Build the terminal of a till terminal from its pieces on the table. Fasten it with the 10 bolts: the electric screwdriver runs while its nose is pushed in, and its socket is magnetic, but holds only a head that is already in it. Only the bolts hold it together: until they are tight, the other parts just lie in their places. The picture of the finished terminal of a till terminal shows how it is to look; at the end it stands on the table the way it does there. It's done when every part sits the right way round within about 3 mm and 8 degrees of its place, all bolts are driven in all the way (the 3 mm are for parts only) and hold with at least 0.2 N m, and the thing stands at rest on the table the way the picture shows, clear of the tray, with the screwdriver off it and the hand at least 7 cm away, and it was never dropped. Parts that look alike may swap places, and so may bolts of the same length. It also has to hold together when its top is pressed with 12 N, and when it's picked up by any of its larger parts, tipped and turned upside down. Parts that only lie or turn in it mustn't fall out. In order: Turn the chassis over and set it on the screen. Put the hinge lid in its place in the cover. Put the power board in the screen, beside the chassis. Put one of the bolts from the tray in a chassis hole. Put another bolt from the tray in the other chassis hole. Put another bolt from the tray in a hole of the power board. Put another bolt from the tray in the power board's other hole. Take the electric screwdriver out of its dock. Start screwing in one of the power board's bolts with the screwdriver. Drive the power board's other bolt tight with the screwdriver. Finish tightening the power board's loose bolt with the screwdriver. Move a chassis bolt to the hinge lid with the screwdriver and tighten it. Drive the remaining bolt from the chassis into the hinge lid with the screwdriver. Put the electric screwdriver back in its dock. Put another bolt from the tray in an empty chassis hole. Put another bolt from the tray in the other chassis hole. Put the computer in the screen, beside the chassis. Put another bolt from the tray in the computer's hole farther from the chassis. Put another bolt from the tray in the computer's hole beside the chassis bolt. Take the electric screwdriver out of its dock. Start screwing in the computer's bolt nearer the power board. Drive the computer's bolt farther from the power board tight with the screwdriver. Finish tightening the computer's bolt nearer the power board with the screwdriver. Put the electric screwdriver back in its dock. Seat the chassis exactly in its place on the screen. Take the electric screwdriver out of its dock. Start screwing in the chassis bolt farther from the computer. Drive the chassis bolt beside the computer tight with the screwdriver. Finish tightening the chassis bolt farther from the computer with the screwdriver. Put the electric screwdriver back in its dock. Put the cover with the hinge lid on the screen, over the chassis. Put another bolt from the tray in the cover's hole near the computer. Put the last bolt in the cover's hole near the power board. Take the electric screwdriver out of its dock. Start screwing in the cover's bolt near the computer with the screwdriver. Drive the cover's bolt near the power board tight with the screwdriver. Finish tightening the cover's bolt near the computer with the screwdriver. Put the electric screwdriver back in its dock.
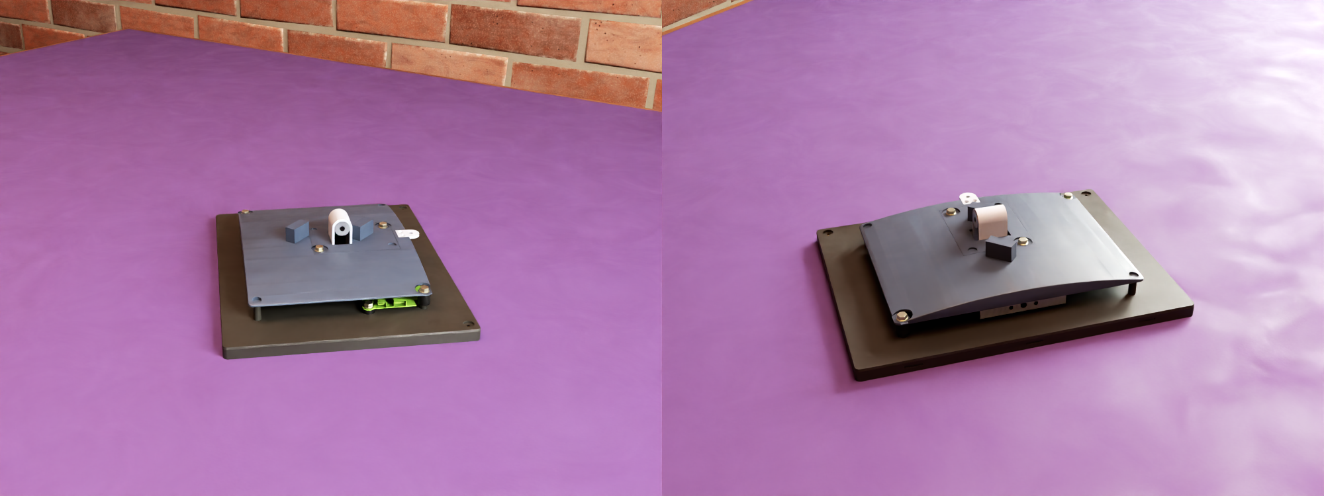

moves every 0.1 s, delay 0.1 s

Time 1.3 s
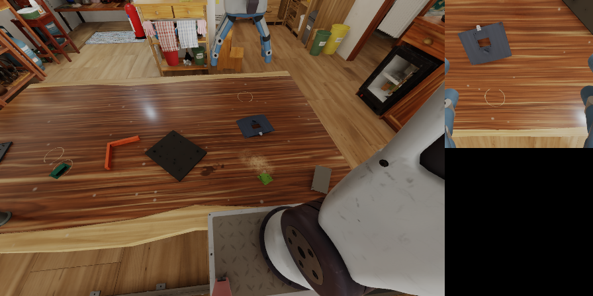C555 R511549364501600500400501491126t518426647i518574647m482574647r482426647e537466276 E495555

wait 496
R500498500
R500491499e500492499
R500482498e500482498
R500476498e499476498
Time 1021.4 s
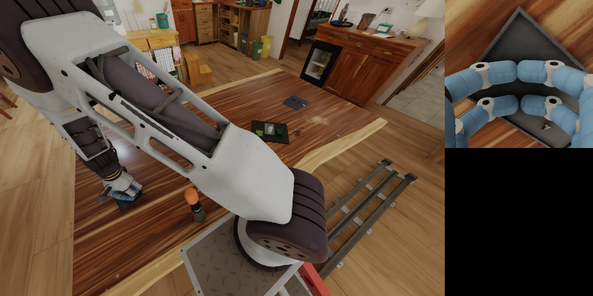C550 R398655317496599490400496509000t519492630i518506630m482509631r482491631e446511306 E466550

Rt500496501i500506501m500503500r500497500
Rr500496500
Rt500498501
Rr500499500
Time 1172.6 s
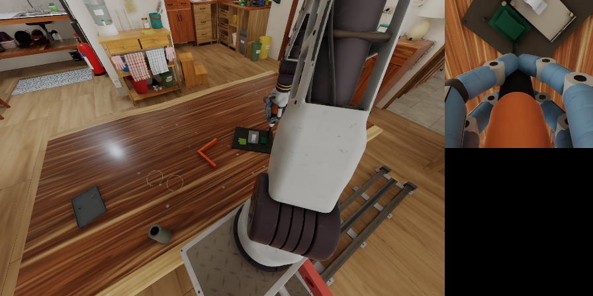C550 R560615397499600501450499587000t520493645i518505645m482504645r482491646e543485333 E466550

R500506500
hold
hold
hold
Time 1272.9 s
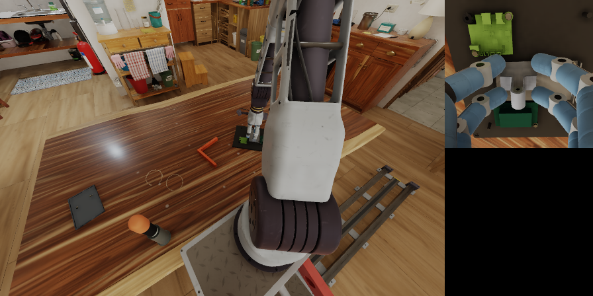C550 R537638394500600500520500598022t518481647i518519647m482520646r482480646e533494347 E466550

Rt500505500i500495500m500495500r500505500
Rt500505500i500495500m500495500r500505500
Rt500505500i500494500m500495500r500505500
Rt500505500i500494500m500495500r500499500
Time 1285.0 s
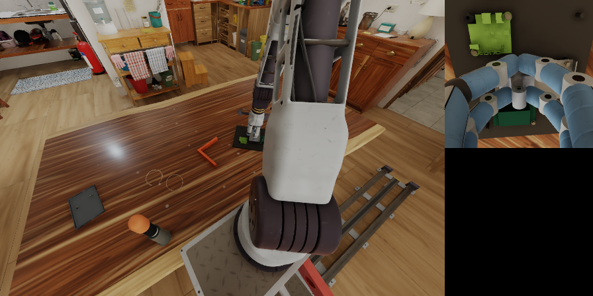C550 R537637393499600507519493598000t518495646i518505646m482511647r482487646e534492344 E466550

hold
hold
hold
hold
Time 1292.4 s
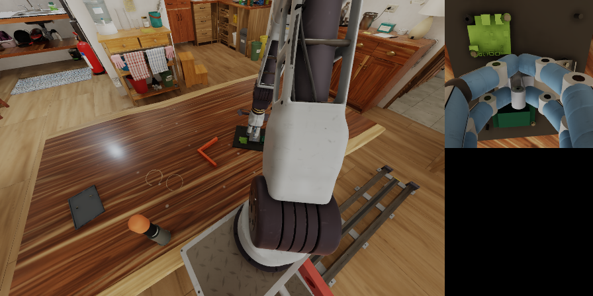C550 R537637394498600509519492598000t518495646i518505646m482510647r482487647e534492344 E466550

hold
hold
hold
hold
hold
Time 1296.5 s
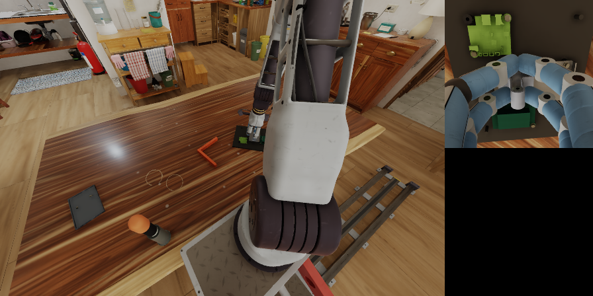C550 R537637394496599509519492598000t518495646i518505646m482510647r482486647e535492344 E466550

hold
hold
hold
hold
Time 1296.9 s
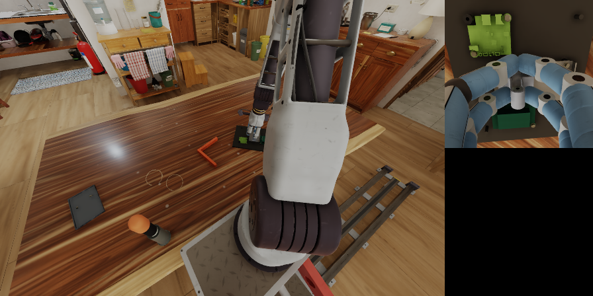C550 R537637394496599509519491598000t518495646i518505646m482510647r482486647e535492344 E466550

hold
hold
hold
hold
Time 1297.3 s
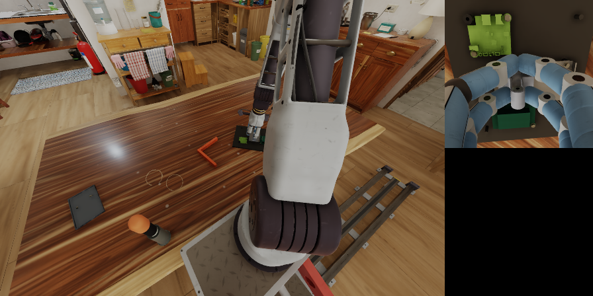C550 R537637394496599509519491598000t518495646i518505646m482510647r482486647e535492344 E466550

hold
hold
hold
hold
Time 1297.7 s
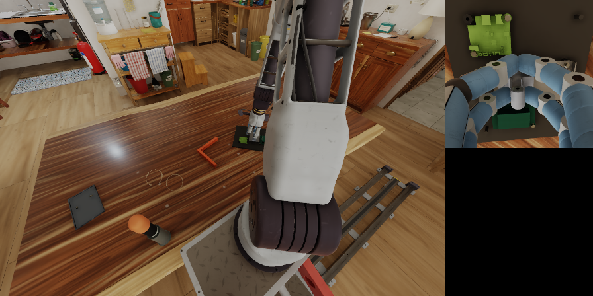C550 R537637394496599509519491598000t518495646i518505646m482510647r482486647e535492344 E466550

hold
hold
hold
hold
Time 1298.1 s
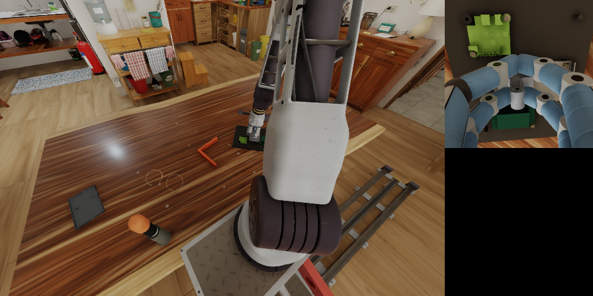C550 R537637394496599510519491598000t518496645i518503646m482508646r482488646e535492344 E466550

hold
hold
hold
hold
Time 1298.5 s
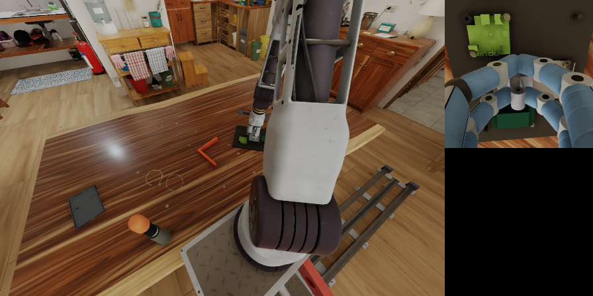C550 R537637394496599509519491598000t518496645i518503646m482508646r482488646e535492344 E466550

hold
hold
hold
R500502500
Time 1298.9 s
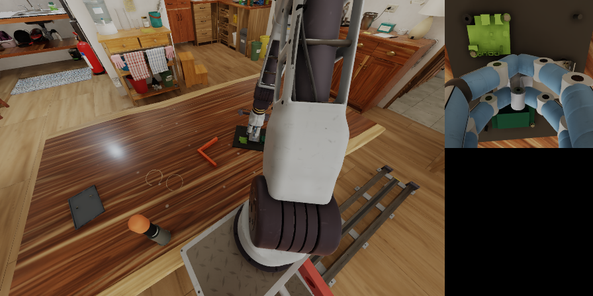C550 R537637394496599509519491598000t518496645i518503646m482508646r482488646e535492344 E466550

R500503500
hold
hold
hold
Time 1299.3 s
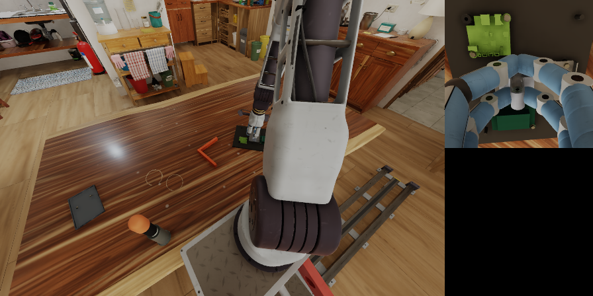C550 R537638394496599509519491598000t518496645i518503645m482508646r482489646e535492344 E466550

hold
hold
hold
hold
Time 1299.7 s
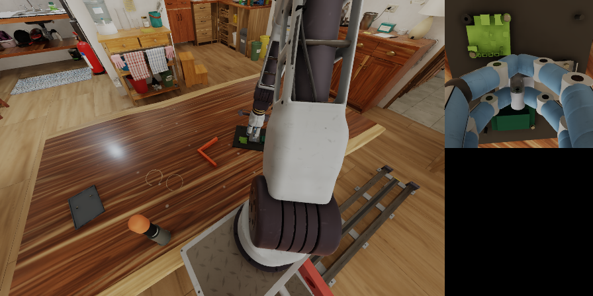C550 R537638394496599510519491598000t518496645i518503645m482508646r482489646e535492344 E466550

hold
hold
hold
hold
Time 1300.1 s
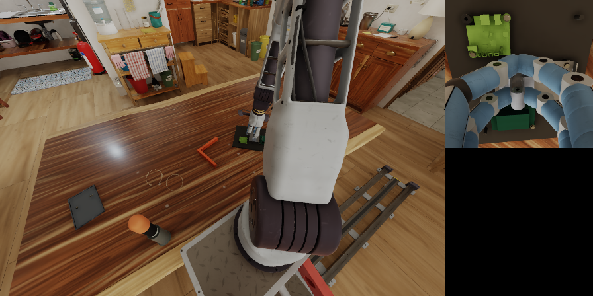C550 R537638394496599510519491598000t518496645i518503645m482508646r482489646e535492344 E466550

hold
hold
hold
hold
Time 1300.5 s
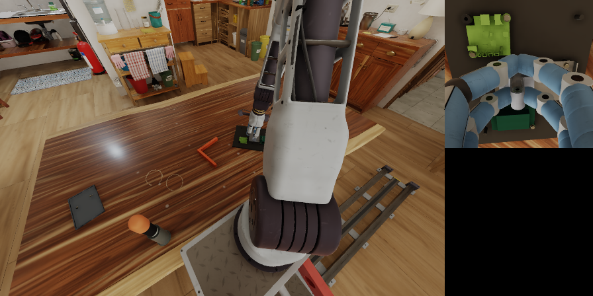C550 R537638394496599510519491598000t518496645i518503645m482508646r482489646e535492344 E466550

hold
hold
hold
R500501500
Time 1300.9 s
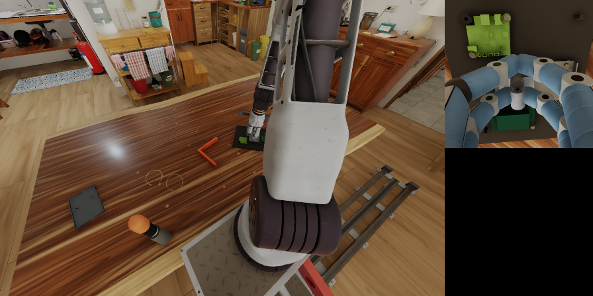C550 R537638394496599510519491598000t518496645i518503645m482508646r482489646e535492344 E466550

hold
R500501500
hold
hold
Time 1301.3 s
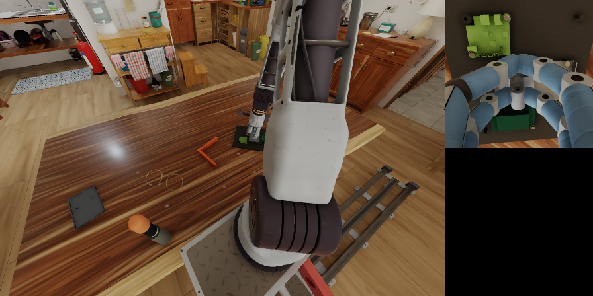C550 R537638394496599510519491598000t518496645i518503645m482508646r482489646e535492344 E466550

hold
hold
hold
hold
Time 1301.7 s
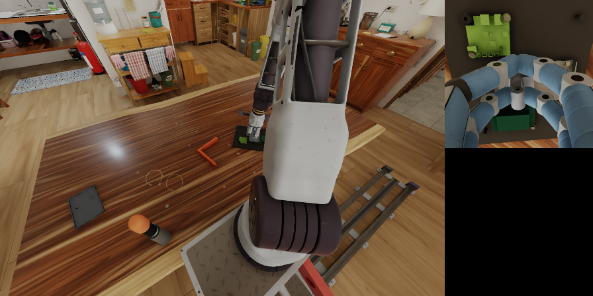C550 R537638394496599510519491598000t518496645i518503645m482508646r482489646e535492344 E466550

hold
hold
hold
hold
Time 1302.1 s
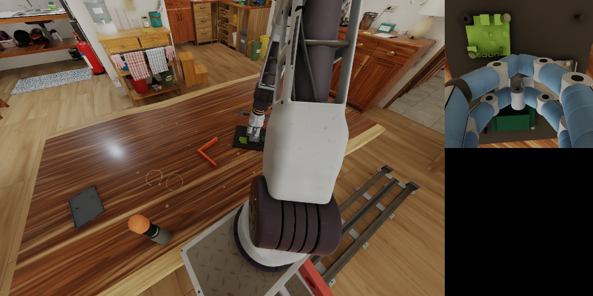C550 R537638394496599510519491598000t518496645i518503645m482508646r482489646e535492344 E466550

hold
hold
hold
hold
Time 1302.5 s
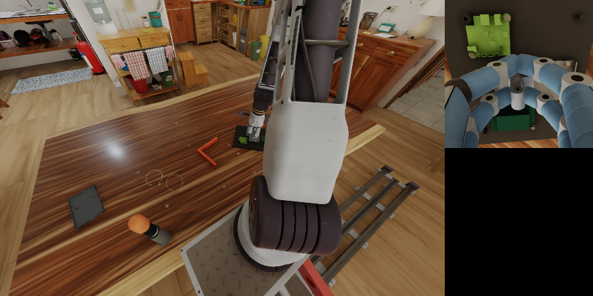C550 R537638394496599510519491598000t518496645i518503645m482508646r482489646e535492344 E466550

hold
hold
hold
hold
